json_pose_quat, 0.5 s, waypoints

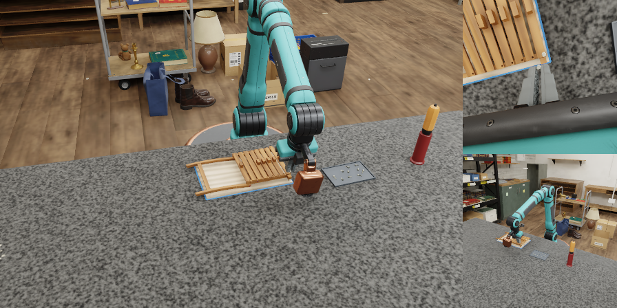R 618 -233 74, -30 11 -95, 32 95 1, 6. Base. Camera 1378 -929 855, -69 43 -58, 53 85 0
{"arm": {"position": [0.618, -0.233, 0.074], "rotation": [0.156, -0.158, -0.974, -0.031], "gripper": 0.006}, "base": [0.000, 0.000, 0.000]}

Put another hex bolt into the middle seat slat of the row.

{"arm": {"position": [0.606, -0.259, 0.057], "rotation": [0.229, -0.134, -0.964, -0.031], "gripper": 0.000}}
